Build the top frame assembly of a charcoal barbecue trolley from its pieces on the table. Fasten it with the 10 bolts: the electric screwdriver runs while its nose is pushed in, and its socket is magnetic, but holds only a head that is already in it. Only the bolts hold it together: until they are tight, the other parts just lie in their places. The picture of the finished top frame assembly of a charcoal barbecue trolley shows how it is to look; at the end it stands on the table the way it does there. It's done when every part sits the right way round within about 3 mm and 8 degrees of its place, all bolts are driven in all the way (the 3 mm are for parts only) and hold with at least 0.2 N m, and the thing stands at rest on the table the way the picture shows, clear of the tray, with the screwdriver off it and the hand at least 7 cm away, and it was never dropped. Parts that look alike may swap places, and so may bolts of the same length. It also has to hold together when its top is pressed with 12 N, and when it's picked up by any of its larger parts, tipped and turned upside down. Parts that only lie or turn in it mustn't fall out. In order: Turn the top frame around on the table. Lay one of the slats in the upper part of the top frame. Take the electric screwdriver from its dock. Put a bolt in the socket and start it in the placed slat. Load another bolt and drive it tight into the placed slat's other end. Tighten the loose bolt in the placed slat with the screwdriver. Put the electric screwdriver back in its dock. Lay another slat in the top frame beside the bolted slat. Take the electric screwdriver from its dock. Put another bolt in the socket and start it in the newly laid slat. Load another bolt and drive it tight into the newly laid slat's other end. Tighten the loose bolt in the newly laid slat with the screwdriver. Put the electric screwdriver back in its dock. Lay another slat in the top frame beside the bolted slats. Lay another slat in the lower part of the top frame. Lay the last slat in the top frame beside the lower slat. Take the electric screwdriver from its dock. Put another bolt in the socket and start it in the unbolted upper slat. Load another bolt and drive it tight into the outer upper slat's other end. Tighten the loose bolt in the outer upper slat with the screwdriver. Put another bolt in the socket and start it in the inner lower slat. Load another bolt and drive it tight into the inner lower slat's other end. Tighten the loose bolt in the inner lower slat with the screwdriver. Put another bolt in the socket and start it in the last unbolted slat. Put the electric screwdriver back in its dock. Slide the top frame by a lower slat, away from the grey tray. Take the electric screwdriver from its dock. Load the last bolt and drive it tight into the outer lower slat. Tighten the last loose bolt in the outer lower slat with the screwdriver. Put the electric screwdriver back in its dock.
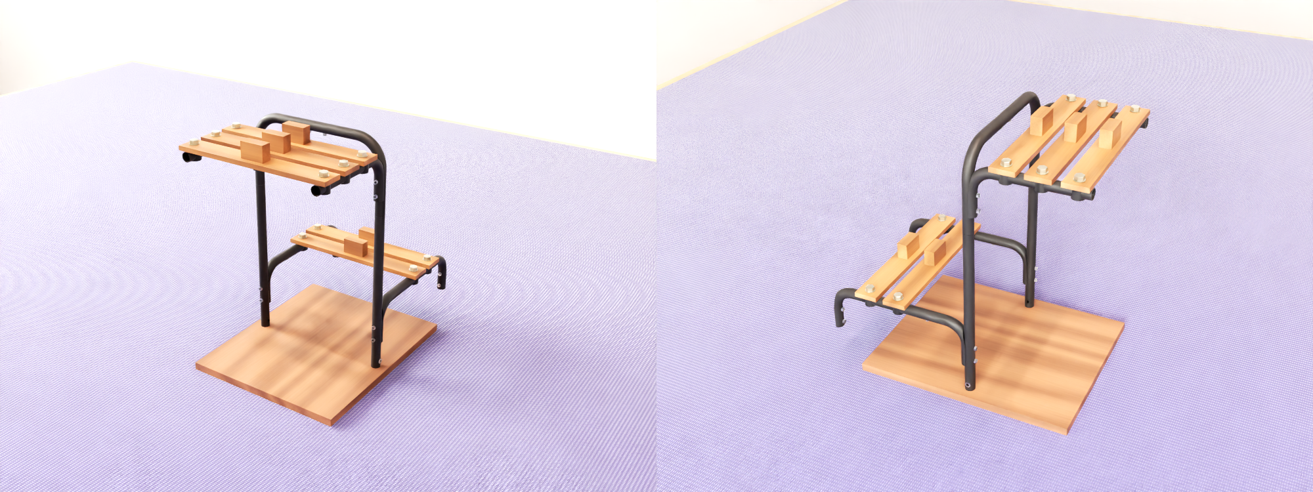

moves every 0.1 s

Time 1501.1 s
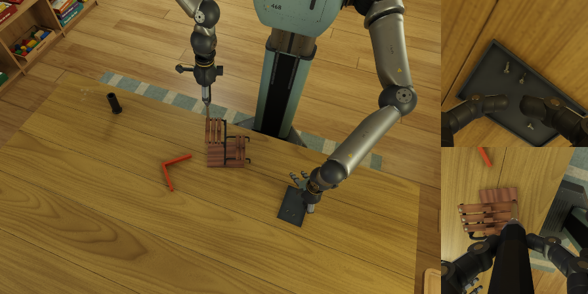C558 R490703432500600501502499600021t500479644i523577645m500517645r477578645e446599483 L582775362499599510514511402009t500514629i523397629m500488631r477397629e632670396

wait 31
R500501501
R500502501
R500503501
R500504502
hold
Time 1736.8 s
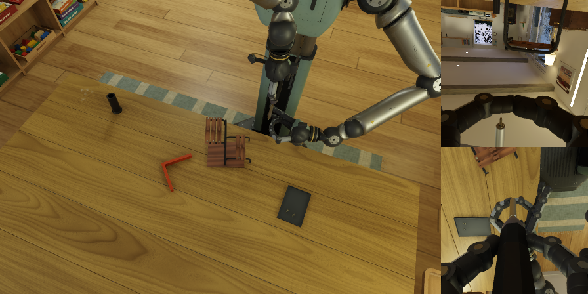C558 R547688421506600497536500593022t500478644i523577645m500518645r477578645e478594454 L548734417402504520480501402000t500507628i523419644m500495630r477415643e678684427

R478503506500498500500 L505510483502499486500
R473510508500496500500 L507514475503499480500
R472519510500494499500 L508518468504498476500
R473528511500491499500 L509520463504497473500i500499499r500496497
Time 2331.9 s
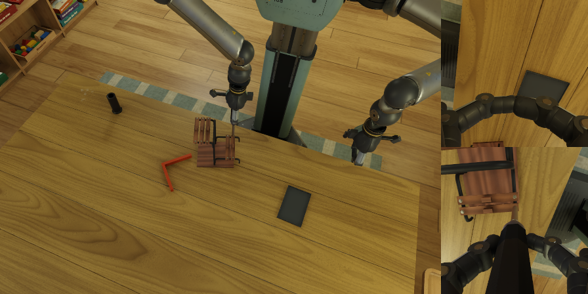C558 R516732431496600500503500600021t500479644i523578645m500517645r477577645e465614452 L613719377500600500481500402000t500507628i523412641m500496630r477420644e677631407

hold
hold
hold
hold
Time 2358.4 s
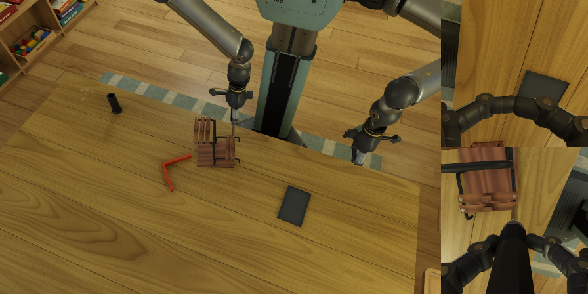C558 R516731431496600499502501600021t500479644i523578645m500517645r477577645e464614453 L613719377500600500481500402000t500507628i523412641m500496630r477420644e677631407

hold
R500499501
hold
hold
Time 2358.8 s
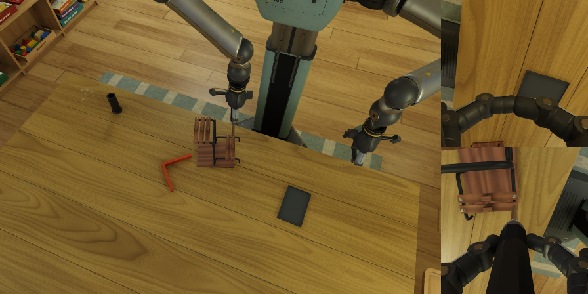C558 R516731431496600500502501600021t500478644i523578645m500517645r477577645e464614453 L613719377500600500481500402000t500507628i523412641m500496630r477420644e677631407

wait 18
R499498502
R499497502
R499495501
R500495501
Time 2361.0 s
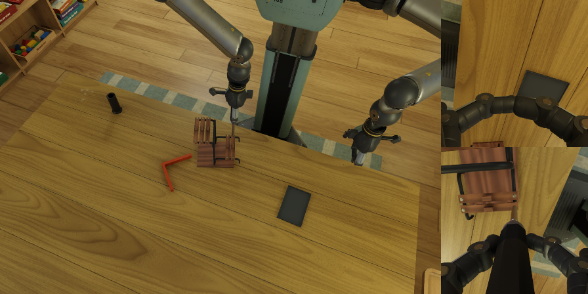C558 R515730431496600499502501600021t500478644i523578645m500517645r477577645e463613453 L613719377500600500481500402000t500507628i523412641m500496630r477420644e677631407

R500496501
hold
hold
hold
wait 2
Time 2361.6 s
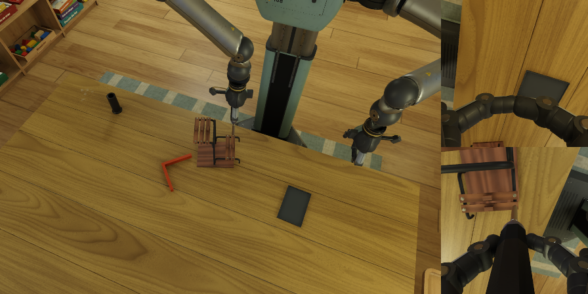C558 R515729431496600500502501600021t500478644i523578645m500517645r477577645e463613453 L613719377500600500481500402000t500507628i523412641m500496630r477420644e677631407

hold
hold
hold
hold
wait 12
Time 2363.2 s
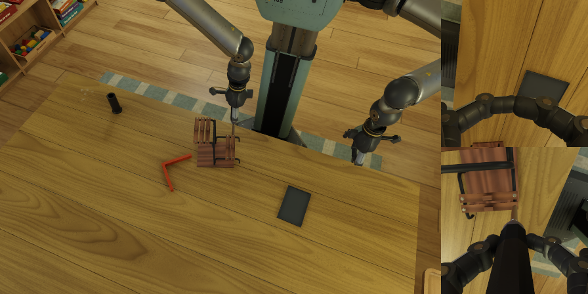C558 R515729431496600500502501600021t500478644i523578645m500517645r477577645e463613453 L613719377500600500481500402000t500507628i523412641m500496630r477420644e677631407

hold
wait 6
R499500502
R499501502
hold
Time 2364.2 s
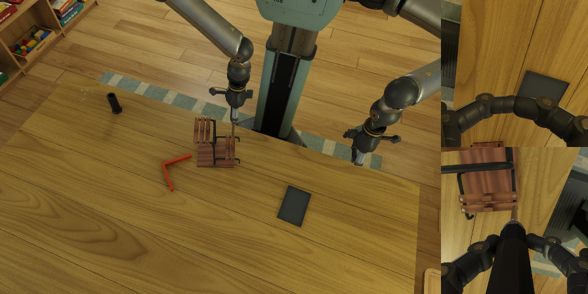C558 R515730431496600500502501600021t500478644i523578645m500517645r477577645e463613453 L613719377500600500481500402000t500507628i523412641m500496630r477420644e677631407

R500500501
R500500501
R500500502
R499500502
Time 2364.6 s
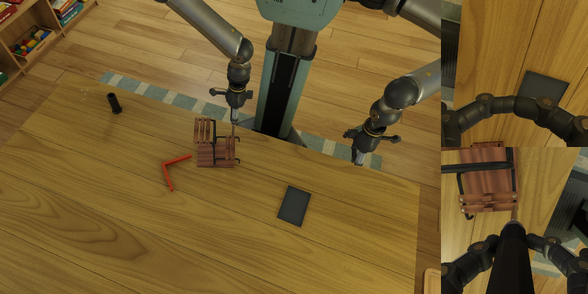C558 R515731431496600500502501600021t500478644i523578645m500517645r477577645e463614453 L613719377500600500481500402000t500507628i523412641m500496630r477420644e677631407

R499500502
hold
R500500501
R500501501
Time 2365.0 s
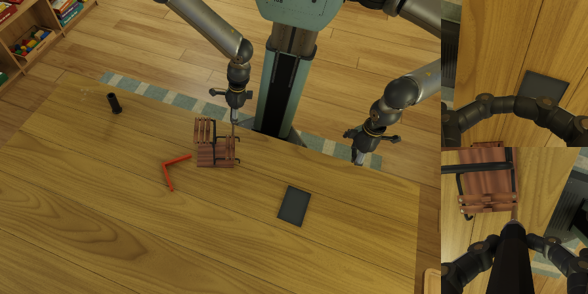C558 R515731431496600500502501600021t500478644i523578645m500517645r477577645e463614453 L613719377500600500481500402000t500507628i523412641m500496630r477420644e677631407

hold
hold
hold
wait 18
R500499501
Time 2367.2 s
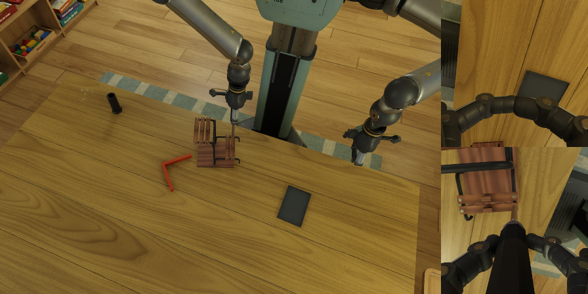C558 R515732431496600500502501600021t500478644i523578645m500517645r477577645e464614453 L613719377500600500481500402000t500507628i523412641m500496630r477420644e677631407

R500500501
R500501501
R500501501
hold
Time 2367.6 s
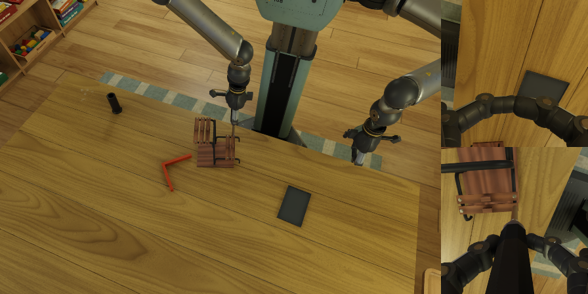C558 R516732431496600500502500600021t500479644i523578645m500517645r477577645e464615452 L613719377500600500481500402000t500507628i523412641m500496630r477420644e677631407

hold
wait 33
R499497501
hold
hold
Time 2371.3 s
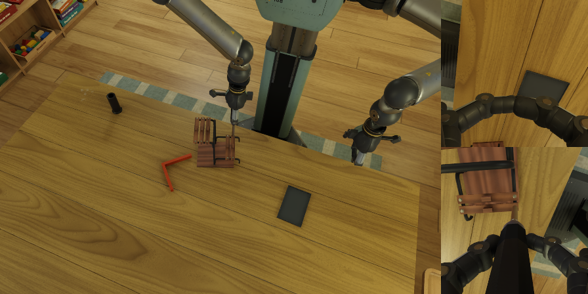C558 R515732431496600500502500600021t500478644i523578645m500517645r477577645e464615453 L613719377500600500481500402000t500507628i523412641m500496630r477420644e677631407

R499499502
R499501502
hold
R500501501
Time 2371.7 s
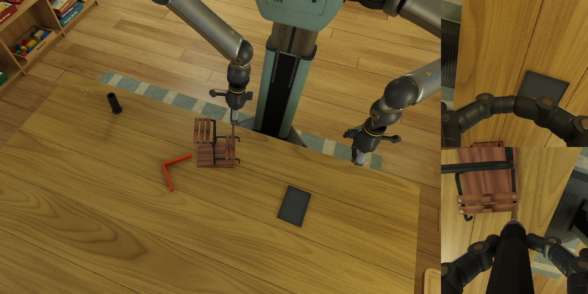C558 R515732431496600499502501600021t500479644i523578645m500517645r477577645e464615453 L613719377500600500481500402000t500507628i523412641m500496630r477420644e677631407

hold
hold
hold
hold
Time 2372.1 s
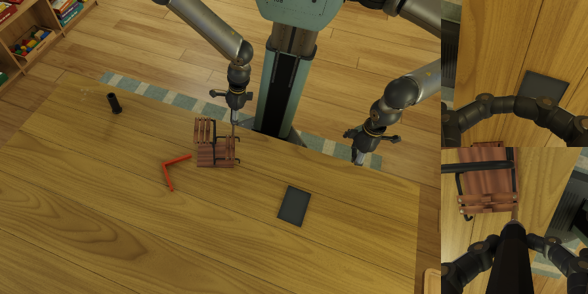C558 R515732431496600500502501600021t500479644i523578645m500517645r477577645e464615452 L613719377500600500481500402000t500507627i523412641m500496630r477420644e677631407

hold
hold
hold
hold
